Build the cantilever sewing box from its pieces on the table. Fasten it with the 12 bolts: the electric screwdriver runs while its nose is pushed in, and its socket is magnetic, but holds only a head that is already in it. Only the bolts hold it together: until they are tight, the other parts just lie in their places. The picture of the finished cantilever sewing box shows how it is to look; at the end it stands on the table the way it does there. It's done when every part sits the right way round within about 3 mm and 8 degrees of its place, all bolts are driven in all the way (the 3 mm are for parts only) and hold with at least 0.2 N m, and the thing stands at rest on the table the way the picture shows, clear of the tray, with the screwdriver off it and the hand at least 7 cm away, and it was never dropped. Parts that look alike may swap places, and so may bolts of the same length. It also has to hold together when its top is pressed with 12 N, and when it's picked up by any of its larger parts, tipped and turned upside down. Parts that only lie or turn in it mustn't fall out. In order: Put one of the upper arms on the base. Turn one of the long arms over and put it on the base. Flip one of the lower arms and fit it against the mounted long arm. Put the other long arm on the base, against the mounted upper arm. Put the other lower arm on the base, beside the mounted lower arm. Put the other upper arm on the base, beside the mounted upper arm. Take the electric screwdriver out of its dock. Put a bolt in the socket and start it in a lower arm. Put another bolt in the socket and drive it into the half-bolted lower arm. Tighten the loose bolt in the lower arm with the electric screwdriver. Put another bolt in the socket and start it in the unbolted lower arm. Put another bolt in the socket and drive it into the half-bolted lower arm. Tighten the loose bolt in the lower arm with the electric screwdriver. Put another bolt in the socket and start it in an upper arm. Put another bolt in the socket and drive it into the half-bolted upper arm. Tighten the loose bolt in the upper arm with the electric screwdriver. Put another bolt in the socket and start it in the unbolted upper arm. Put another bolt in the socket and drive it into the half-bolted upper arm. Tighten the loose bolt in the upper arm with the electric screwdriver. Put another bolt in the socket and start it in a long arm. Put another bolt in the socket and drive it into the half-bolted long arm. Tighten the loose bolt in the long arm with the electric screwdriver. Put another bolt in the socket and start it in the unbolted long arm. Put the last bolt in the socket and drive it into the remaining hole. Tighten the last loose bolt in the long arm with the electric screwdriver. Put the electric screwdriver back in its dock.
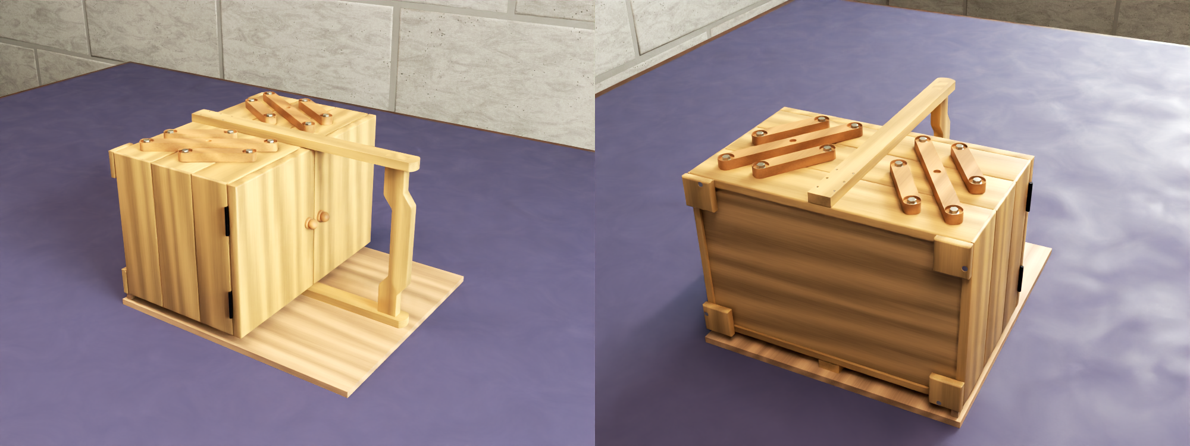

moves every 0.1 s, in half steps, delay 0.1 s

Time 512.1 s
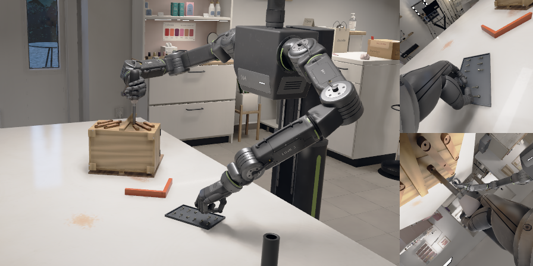C515 R439589686460513409591520463000t514541601i518545603m504532600r489540603l479538590e477575795 L511653590500598522600500502003t514472590i515449592m505463562r492466555l482467550e595569586

Rt505514494i498485493l502499499
R501504501i499485493l499500500
hold
Ri498484492
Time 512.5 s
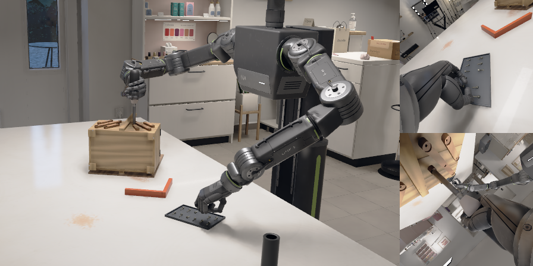C515 R439589686460513409591520463000t514541601i519546604m504532600r489540603l477539590e477575795 L511653590500598522600500502003t514472590i515449592m505463562r492466555l482467550e595569586

R501504501t506515493l502499499
hold
Rt505514493l501499500
hold
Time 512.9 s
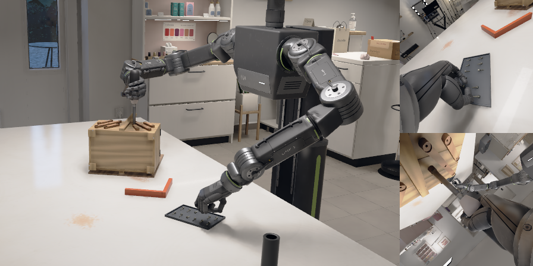C515 R439589686460513409591520463000t514541601i518546604m504532600r489540603l478538590e477575795 L511653590500598522600500502003t514472590i515449592m505463562r492466555l482467550e595569586

Rt506515493l501499500
hold
R501500501t505514494
R501498501
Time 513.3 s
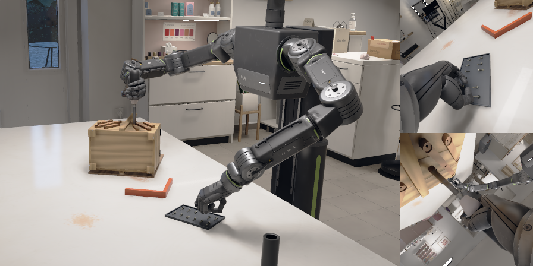C515 R439589686460513409591520463000t514541601i518546604m504532600r489540603l477538590e477575795 L511653590500598522600500502003t514472590i515449592m505463562r492466555l482467550e595569586

R501496501t506515493
R501494501
hold
hold
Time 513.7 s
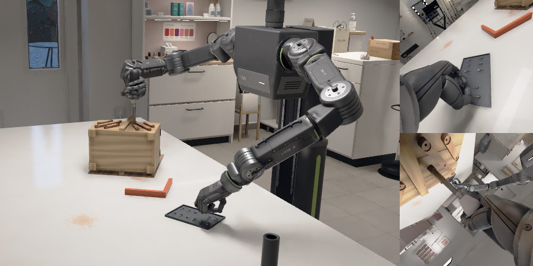C515 R439589686460513409591520463000t514541601i519546604m504532600r489540603l478538590e477574795 L511653590500598522600500502003t514472590i515449592m505463562r492466555l482467550e595569586

hold
R501498501
hold
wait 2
R501496501
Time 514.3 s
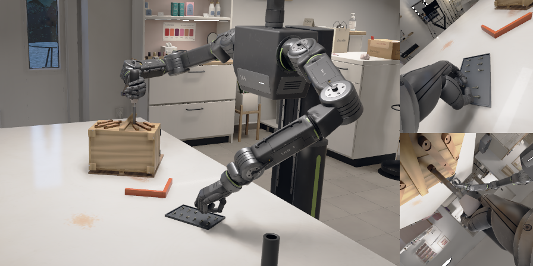C515 R439589686460512409591520463000t514541601i519546604m504532600r489540603l478538590e477575795 L511653590500598522600500502003t514472590i515449592m505463562r492466555l482467550e595569586

R501494501
R501490501
R501488501
hold
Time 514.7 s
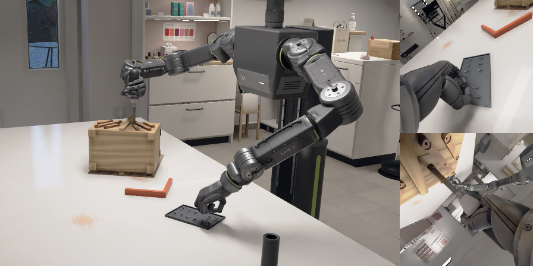C515 R439588686460512409591520463000t515541601i519546604m504532600r489540603l478538590e477574795 L511653590500598522600500502003t514472590i515449592m505463562r492466555l482467550e595569586

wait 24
Rl500499500
hold
Ri498483491
Rl501499500
hold
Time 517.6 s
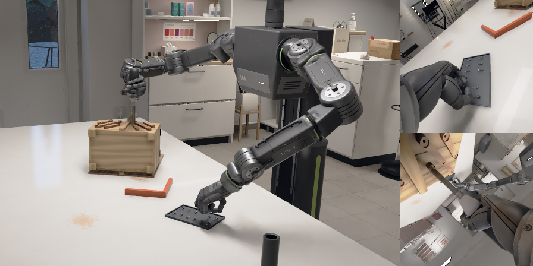C515 R439587686460512409591520463000t514541601i518546604m504532600r489540603l477539590e477574795 L511653590500598522600500502003t514472590i515449592m505463562r492466555l482467550e595569586

Ri499484492
Rl501500499
hold
Rt505515493i500484493l500500499
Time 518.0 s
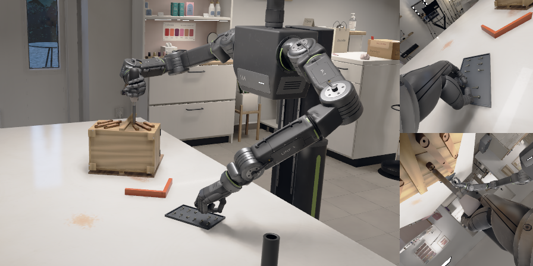C515 R439587686460512409591520463000t514541601i516547604m504532600r489540603l477539590e477574795 L511653590500598522600500502003t514472590i515449592m505463562r492466555l482467550e595569586

hold
Ri499483492
Ri496482490l502498500
hold
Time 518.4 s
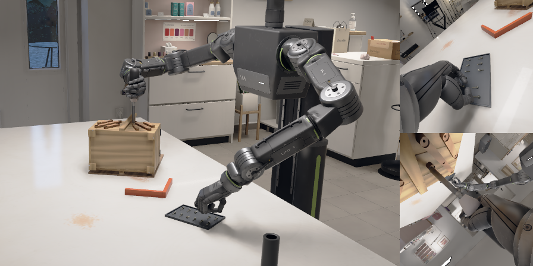C515 R439587686460512409591520463000t515541601i519546604m504533601r489540603l477539590e477574795 L511653590500598522600500502003t514472590i515449592m505463562r492466555l482467550e595569586

Ri499483491l500499500
Ri500484493
Rl499500500
hold
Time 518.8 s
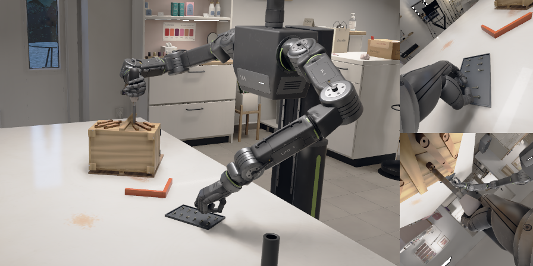C515 R439587686460512409591520463000t514541601i517547604m504533601r489540603l477539590e477574795 L511653590500598522600500502003t514472590i515449592m505463562r492466555l482467550e595569586

Ri500483491
Rt504514493l501499500
Ri500483492
Ri502484493
Rl500499499
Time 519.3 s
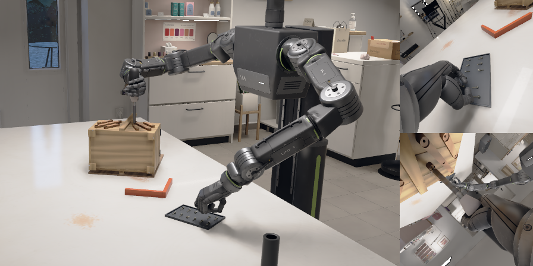C515 R439587686460512409591520463000t514541601i516548604m504533601r489540603l476539591e477574795 L511653590500598522600500502003t514472590i515449592m505463562r492466555l482467550e595569586

Ri500483492
hold
Rl501499500
Ri496482491l502498499
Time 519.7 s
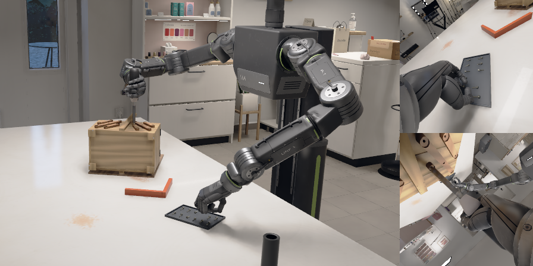C515 R439587686460512409591520463000t515542601i521546604m504533601r489540603l477540590e477574795 L511653590500598522600500502003t514472590i515449592m505463562r492466555l482467550e595569586

Rt503513494i495482490l503497499
Ri496482491
Ri498483491l500499500
hold
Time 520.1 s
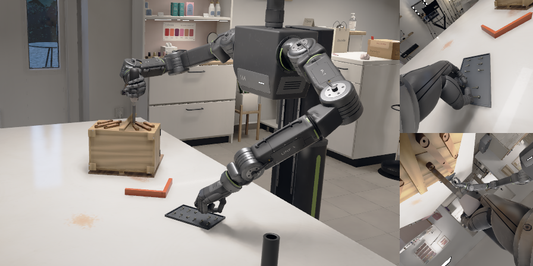C515 R439587686460512409591520463000t514541601i517547604m504533601r489540603l478538590e477574795 L511653590500598522600500502003t514472590i515449592m505463562r492466555l482467550e595569586

Ri499483492
hold
hold
Ri498482491l502499499
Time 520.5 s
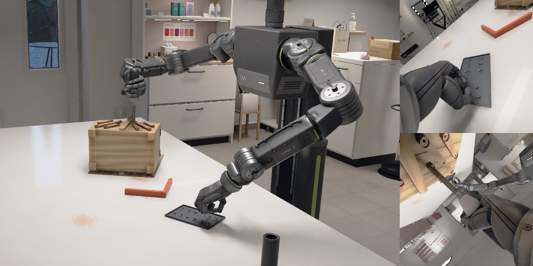C515 R439587686460512409591520463000t515541601i519546604m504533601r489540603l477539590e477574795 L511653590500598522600500502003t514472590i515449592m505463562r492466555l482467550e595569586

hold
Ri498483491
Ri500484492l499500500
hold
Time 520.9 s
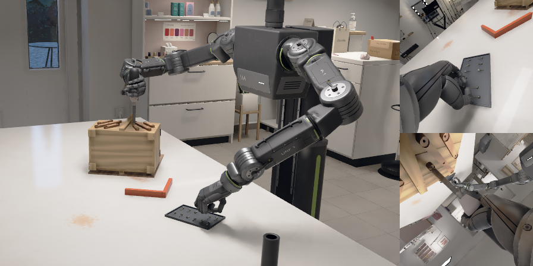C515 R439587686460512409591520463000t514541601i518547604m504533601r489540603l478538590e477574795 L511653590500598522600500502003t514472590i515449592m505463562r492466555l482467550e595569586

Ri499483491
Ri497482491l501499500
Ri498483491
Ri500484492l500499500
